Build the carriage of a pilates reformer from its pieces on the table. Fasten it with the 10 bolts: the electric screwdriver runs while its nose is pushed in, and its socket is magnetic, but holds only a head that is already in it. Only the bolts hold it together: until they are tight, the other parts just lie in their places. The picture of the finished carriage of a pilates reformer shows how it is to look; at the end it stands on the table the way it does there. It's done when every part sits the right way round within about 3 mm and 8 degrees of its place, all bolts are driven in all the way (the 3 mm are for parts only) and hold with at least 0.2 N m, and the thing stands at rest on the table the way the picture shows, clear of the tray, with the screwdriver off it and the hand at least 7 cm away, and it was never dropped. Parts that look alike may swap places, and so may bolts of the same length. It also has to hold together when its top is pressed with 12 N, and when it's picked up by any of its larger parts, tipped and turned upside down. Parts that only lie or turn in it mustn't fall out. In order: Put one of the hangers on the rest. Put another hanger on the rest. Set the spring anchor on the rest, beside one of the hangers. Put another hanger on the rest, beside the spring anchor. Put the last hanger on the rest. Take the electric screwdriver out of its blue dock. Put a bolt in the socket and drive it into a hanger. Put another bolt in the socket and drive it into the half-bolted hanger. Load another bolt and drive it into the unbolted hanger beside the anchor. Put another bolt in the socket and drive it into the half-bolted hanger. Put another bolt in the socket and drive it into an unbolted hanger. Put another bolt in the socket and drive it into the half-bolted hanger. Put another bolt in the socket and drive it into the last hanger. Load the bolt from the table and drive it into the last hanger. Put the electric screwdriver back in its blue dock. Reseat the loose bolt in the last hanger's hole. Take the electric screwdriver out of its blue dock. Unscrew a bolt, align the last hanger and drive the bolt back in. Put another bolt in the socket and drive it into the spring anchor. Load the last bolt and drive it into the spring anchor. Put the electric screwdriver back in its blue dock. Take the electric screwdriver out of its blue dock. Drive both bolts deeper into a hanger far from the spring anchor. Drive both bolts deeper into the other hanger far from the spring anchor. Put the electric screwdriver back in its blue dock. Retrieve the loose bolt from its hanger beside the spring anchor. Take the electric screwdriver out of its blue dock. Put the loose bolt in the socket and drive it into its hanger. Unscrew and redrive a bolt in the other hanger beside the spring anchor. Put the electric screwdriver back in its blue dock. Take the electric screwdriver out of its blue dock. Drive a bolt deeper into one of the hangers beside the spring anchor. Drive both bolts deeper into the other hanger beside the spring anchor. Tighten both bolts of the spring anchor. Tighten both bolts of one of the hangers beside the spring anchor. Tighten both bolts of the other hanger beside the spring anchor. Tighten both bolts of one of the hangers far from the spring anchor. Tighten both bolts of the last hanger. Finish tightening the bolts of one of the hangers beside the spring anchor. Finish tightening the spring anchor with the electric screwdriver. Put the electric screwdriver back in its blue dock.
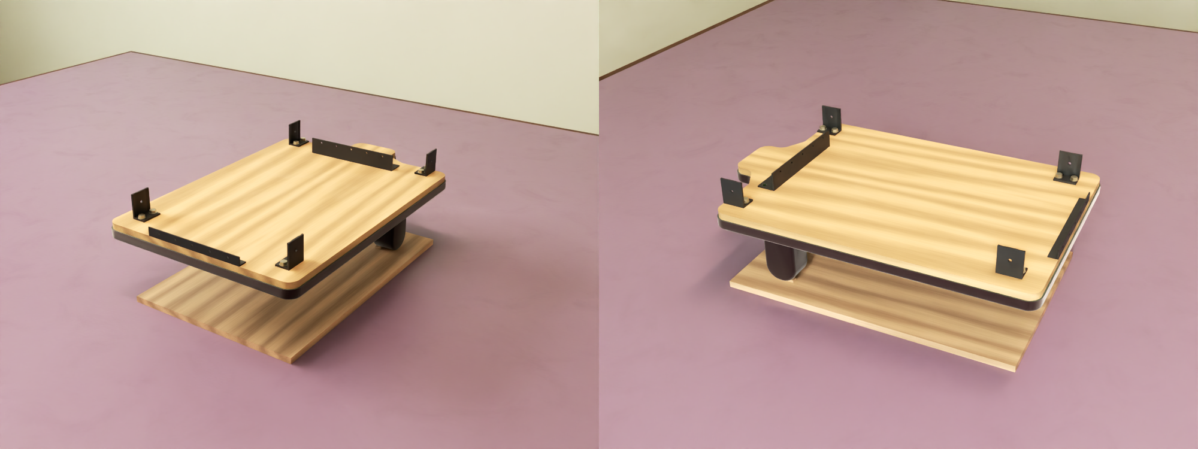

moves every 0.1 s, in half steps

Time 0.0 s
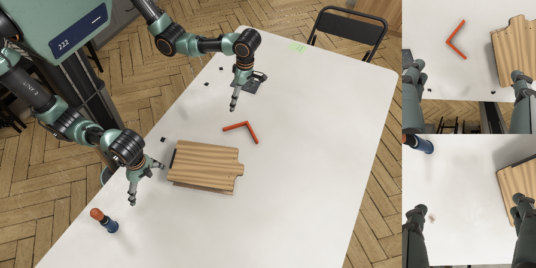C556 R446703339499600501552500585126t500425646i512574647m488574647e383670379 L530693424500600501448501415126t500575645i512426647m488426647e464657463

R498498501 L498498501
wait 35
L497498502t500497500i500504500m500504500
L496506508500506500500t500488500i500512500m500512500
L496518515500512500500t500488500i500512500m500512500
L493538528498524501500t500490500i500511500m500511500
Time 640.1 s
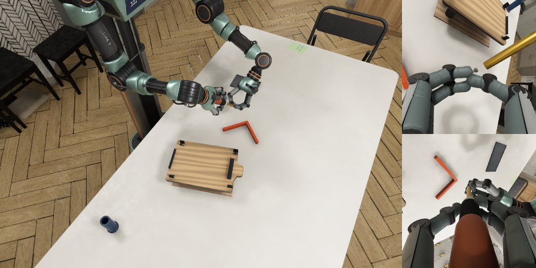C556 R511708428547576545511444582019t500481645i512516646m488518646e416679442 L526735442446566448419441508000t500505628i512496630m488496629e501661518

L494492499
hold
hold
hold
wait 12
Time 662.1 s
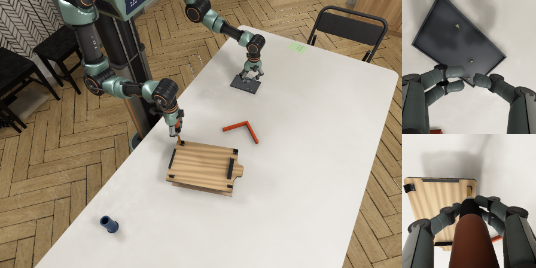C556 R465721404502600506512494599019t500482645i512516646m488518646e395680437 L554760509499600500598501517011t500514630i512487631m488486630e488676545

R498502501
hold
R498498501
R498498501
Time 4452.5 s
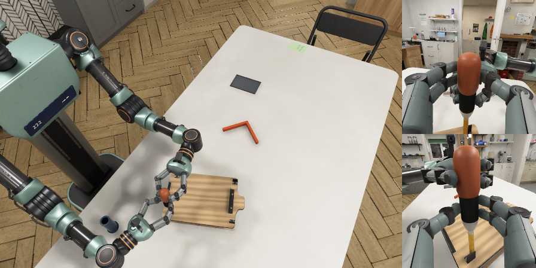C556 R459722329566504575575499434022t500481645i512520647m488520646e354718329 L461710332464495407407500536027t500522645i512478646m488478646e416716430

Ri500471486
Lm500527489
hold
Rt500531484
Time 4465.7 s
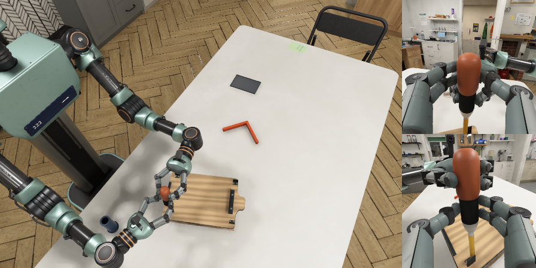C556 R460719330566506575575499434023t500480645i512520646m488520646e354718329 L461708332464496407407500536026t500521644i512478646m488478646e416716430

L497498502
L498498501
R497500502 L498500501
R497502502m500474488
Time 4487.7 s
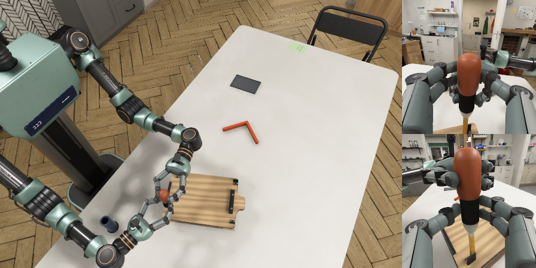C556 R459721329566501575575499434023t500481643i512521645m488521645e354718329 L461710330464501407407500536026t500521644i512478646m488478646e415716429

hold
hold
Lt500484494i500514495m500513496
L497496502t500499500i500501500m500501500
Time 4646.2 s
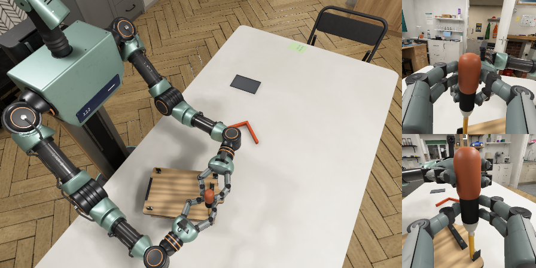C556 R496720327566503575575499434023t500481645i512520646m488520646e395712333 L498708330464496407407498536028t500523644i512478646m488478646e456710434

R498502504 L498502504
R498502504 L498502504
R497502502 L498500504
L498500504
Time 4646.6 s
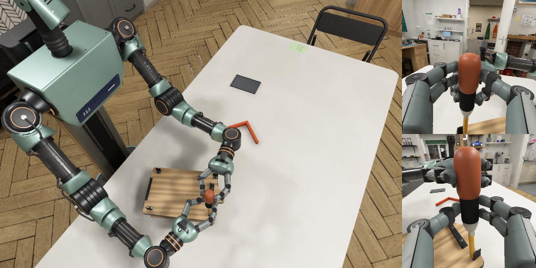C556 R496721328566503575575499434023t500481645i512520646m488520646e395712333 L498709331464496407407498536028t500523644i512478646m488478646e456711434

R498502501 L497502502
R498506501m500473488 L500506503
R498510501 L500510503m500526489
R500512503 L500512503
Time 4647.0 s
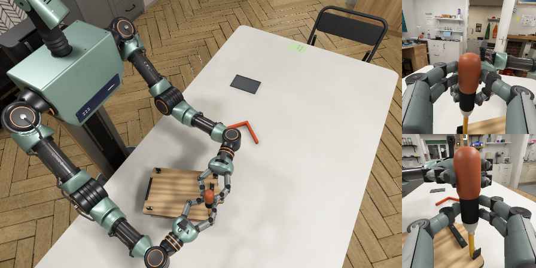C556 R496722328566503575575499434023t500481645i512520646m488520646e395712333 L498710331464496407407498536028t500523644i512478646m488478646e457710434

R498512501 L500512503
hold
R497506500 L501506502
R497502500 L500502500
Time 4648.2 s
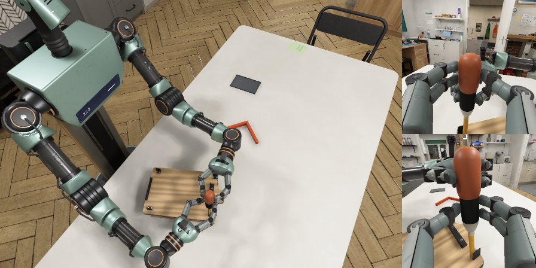C556 R496721328566503575575500434023t500481644i512521646m488521646e395712333 L499710331464496407407498536028t500523645i512479646m488478646e457710434

Lt500467483
hold
hold
R498498501500496500500t500516494i500485495m500486495 L497496502500496500500
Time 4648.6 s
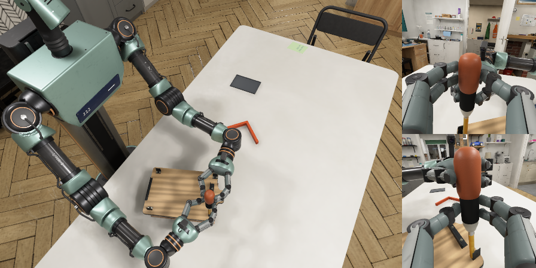C556 R496722328566503575575500434023t500481644i512521646m488521646e395712333 L499710330465496407407498536028t500523645i512479646m488478646e457710434

R498498501500490500500t500500499i500499500m500499500 L495496504500490500500
R497496502500488500500t500499500i500501500m500501500 L495494504500488500500
R498494504t500498500i500503500m500503500 Lt500468484m500526490
Rt500497500i500504500m500504500 Li500526489
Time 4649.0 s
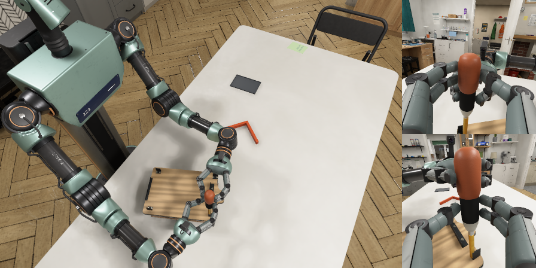C556 R496721327561503579579500439028t500478645i512523647m488523646e399708331 L499709330471497405405498530028t500523644i512478646m488478646e453714435

R498494504t500492500i500508500m500508500 L498492504m500526489
R498494504t500492500
R497492502i500504500m500504500
R497492502 L497492502
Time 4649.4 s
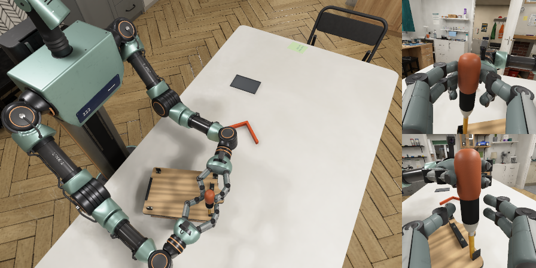C556 R496721327561503579579500439043t500470645i512530647m488530647e399708331 L499709331470497405405498530028t500522644i512478646m488478646e453714435

L497490502
R498494504t500499501 L497488502
R498492504 L498490501m500527489
R498492504 L498492501500502500500
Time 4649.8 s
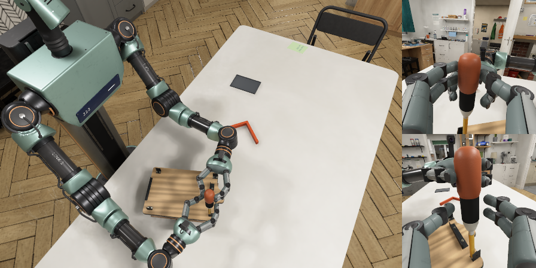C556 R496720327561503579579500439044t500469646i512530647m488530647e399708331 L498708330470497405405498530028t500522644i512478646m488478646e453714435

R497492502500504500500 L498492501500506500500
R497492502500508500500 L500492503500508500500
R497490502500510500500 L500492503500508500500
R498492504500508500500 L500492503500506500500
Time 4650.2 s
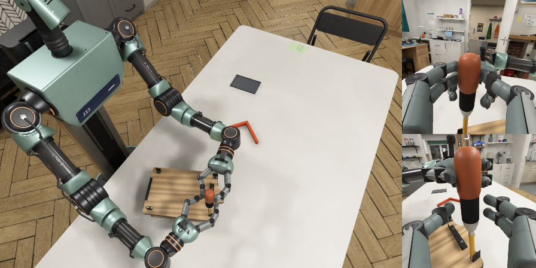C556 R496719327565503576576500435044t500469646i512530647m488530647e396711332 L499707330465497406406498535028t500522644i512478646m488478646e456711434

R498494504 L498494504
hold
hold
hold
hold
hold
hold
hold
hold
hold
hold
hold
hold
hold
hold
hold
hold
hold
Lt500469485
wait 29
Lm500527488
hold
hold
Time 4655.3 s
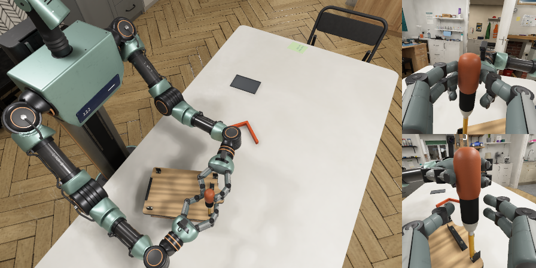C556 R496719327566503575575500434044t500469646i512530647m488530647e395712333 L499707330465497407407498535028t500523644i512478646m488478646e456710434

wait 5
R497496502499500498500
R502496503 L502496503i500527489
R507498502t500502500i500499500m500499500 L508498504
R512498503t500506500i500494500m500495500 L514498505
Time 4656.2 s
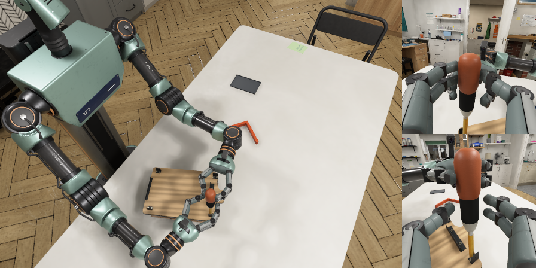C556 R497719327566503575575499434043t500470646i512530647m488530647e396712333 L500707330465497406407498535028t500523644i512478646m488478646e457710434

R512500503 L515498504
R510498503t500506500i500494500m500495500 L511496502
Rt500506500i500494500m500495500
Rt500506500i500494500m500495500
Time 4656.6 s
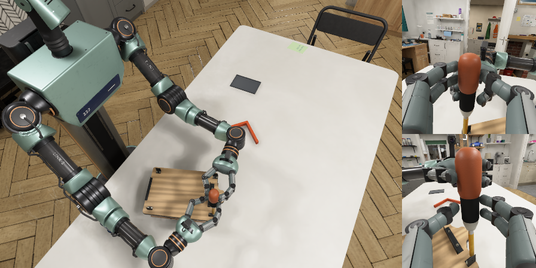C556 R499719327566503575575499434029t500478646i512523647m488523647e398709332 L502707330465497407407498536028t500523644i512478646m488478646e460707434

Rt500506500i500499500m500495500
Rt500501499m500499500
Rt500514495i500488496m500490497
Rt500526487i500477491m500480492
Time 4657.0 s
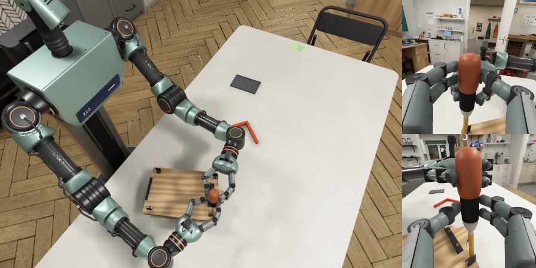C556 R499719327566503575575499434024t500480645i512522647m488522647e398710332 L502707330465497407407498535028t500523644i512478646m488478646e460707434

Rt500533481i500471487m500473488
Rt500532482m500474489
hold
Rm500474489
hold
hold
hold
hold
hold
hold
hold
hold
hold
hold
hold
Rt500531483
hold
hold
hold
hold
hold
hold
hold
hold
hold
hold
hold
hold
hold
hold
hold
Rm500473489
Ri500471488
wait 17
Rt500531484
R497498500 L498498501
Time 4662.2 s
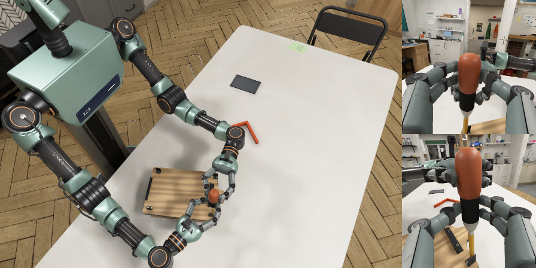C556 R499719327566503575575499434023t500482645i512521646m488521646e398710332 L502707330465497406406498535028t500523644i512478646m488478646e460708434

L499498498
R497498500 L499498498
R498498501m500473488 L498498501
L498500504
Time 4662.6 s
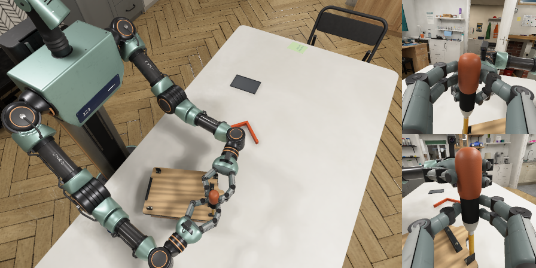C556 R499719327566503575575499434023t500482645i512521647m488521646e398709332 L502708330465497406406497535028t500523644i512478646m488478646e460707434

R498498504 Li500527488
R498500504 L496500505
R498502504 L498502504
R498502504i500472488 L498502504
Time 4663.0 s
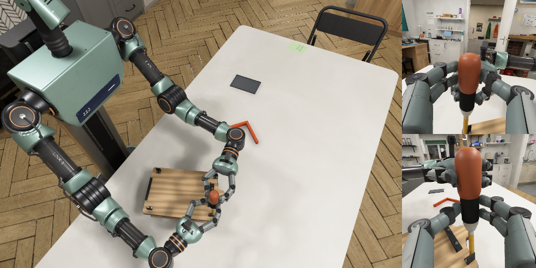C556 R499720327566503575575499434022t500482645i512521646m488521646e398709332 L502708330465497406406498535028t500523644i512478646m488478646e460707434

R498502504 L498500504
R497500502 L497500502
R497502502 L497502502
R498506501 L497504502
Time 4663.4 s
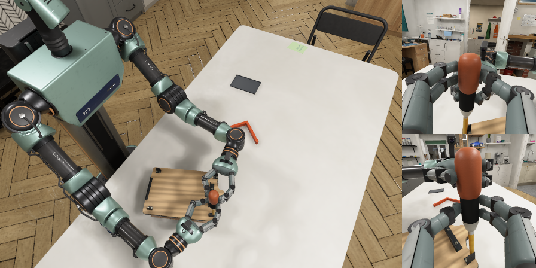C556 R499721327566503575575499434022t500482645i512521646m488521646e399709332 L502709330465497406406498535028t500523644i512478646m488478646e460707434

R498508501 L498508501
R498510501 L498510501
R498510501 L498510501
hold
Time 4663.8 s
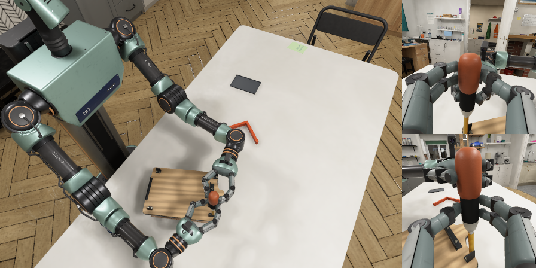C556 R499722327566503575575499434022t500482645i512521647m488521646e399708332 L502710330465496406406498535028t500523645i512479646m488479646e460706434

R498500501 L500500503i500526489
R500496503t500530484 L500494503m500526489
R500492503i500471487 L498492504
L498492504
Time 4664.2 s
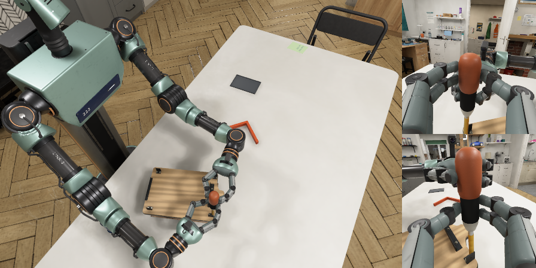C556 R499722327566503575575499434022t500482645i512521647m488521646e399708332 L502710330465497406406497535028t500523645i512479646m488479646e460706434

R497494502
L497494502
hold
hold
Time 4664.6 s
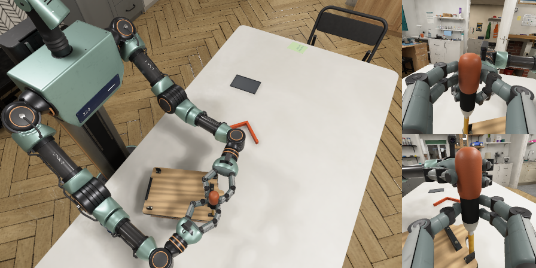C556 R499722327566503575575499434022t500482645i512521647m488521646e399709332 L502710330465497407407497535028t500523645i512479646m488479646e460706434

hold
hold
hold
hold
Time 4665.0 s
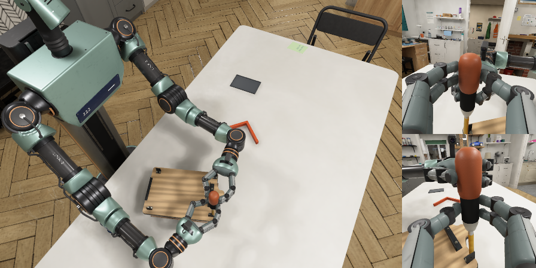C556 R499722327566503575575499434022t500482645i512521647m488521646e399709332 L502710330465497407407497535028t500523645i512479646m488479646e460706434

hold
R498496501499498498500t500521491i500481493m500482493 L497496502499498498500
R500496503499492498500t500505499i500495499m500495499 L495496504499492498500
R500494503500488500500t500499500i500501500m500501500 L494494505500488500500
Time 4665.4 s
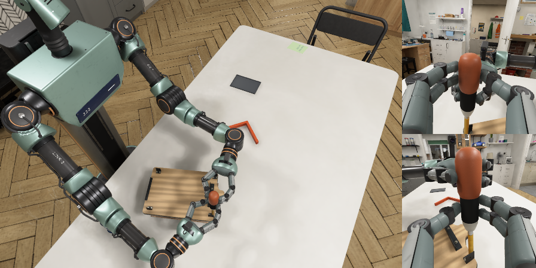C556 R499722326563503577577499437024t500480645i512522647m488521646e400706331 L502710330468497405405498532028t500523645i512479646m488479646e459708434

R498494504t500498500i500502500m500503500
R496494505t500498499i500504500m500504500 L495494504
R496494505t500495500i500505500m500506500 L498492504
R498494504t500490500i500507500m500507500
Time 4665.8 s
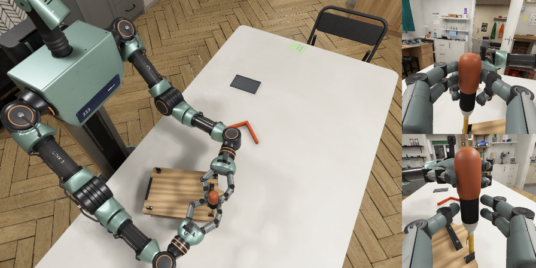C556 R499721327562503579579499438033t500476645i512526647m488526646e403703330 L502709330470497405405498530028t500523645i512479646m488479646e456711435

R498494504m500505500 L498492504
R498492504t500495500 L498492504
L498490504
R495492504 L498488504
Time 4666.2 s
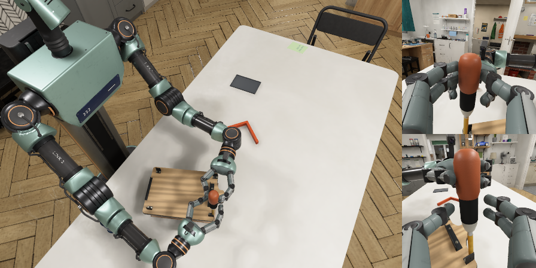C556 R499720326562503579579499438044t500469645i512530647m488530646e403703330 L502708330470497405405498530028t500523645i512479646m488479646e456711435

R495492504
R497492502 L497494502
R498492504500504500500 L497492502498504501500
R498490504499506498500 L500490503498506501500
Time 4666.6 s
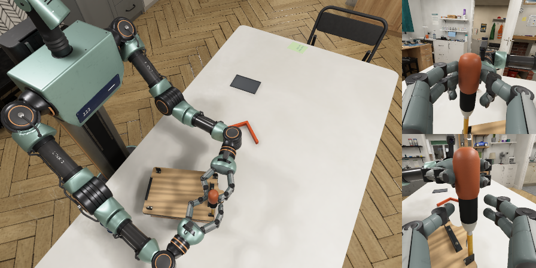C556 R499719327563503578578499437044t500469645i512530647m488530646e402704330 L502707330468496405405497532028t500523645i512479646m488479646e457710435

R495492504499508498500 L500490503500508500500
R495490504500508500500 L498492504500508500500
R496494505 L498492504
R498494504500502500500
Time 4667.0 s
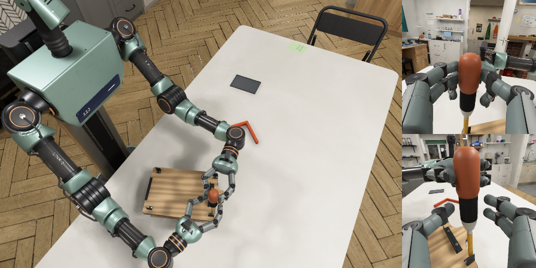C556 R499719327566503575575499434044t500469645i512530647m488530646e398709332 L502706330465496407407497536028t500523645i512479646m488479646e460707434

hold
hold
hold
L497496502
hold
hold
hold
hold
hold
hold
hold
hold
Lt500468484
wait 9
Lm500526490
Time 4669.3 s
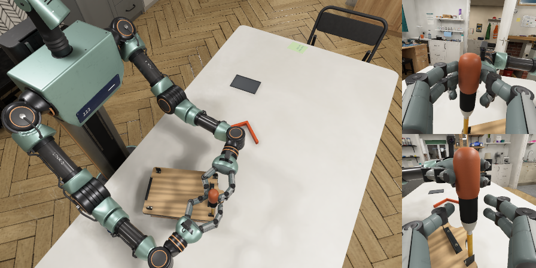C556 R499718327566503575575499434044t500469645i512530647m488530646e398709332 L502706330465496407407497535028t500523645i512479646m488479646e460707434

hold
hold
Lm500526489
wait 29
R499498506
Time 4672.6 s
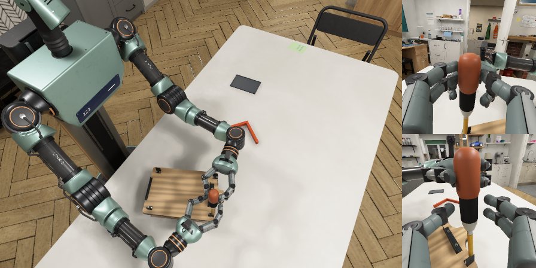C556 R499718327566503575575499434044t500469645i512530647m488530646e398709332 L502706330465496407407497535028t500523644i512478646m488478646e460707434

hold
R501498504501500502500t500504500i500494499m500496500
R499498506 L498498504
Rt500504500i500495500m500496500
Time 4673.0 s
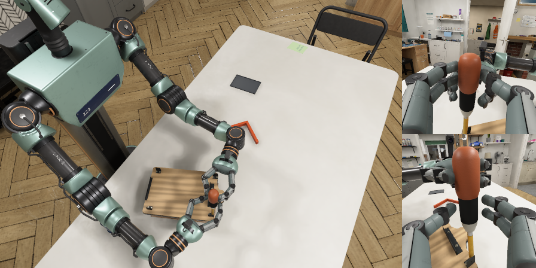C556 R500719327566503575575500434037t500472645i512526646m488527646e399709332 L502707330465496407407497535028t500523644i512478646m488478646e460707434

Rt500504500i500496500m500496500 L498498504
R497498502t500504500i500496500m500496500
Rt500504500i500495500m500496500
Rt500504500i500495500m500496500
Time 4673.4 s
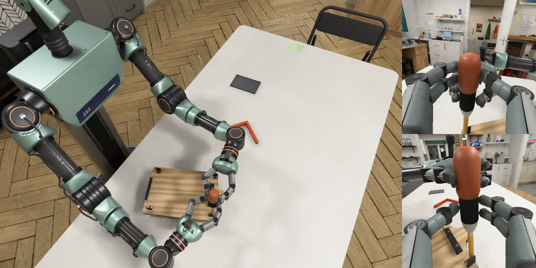C556 R500719327566503575575500434028t500477645i512522647m488522646e398709332 L502707330465496407407497535028t500523644i512478646m488478646e460707434

Rt500504500i500495500m500496500
Rt500499500i500501500m500496500
Rt500504499i500496499m500498499
Rt500517493i500486495m500488496
Rt500529486i500476490m500479491
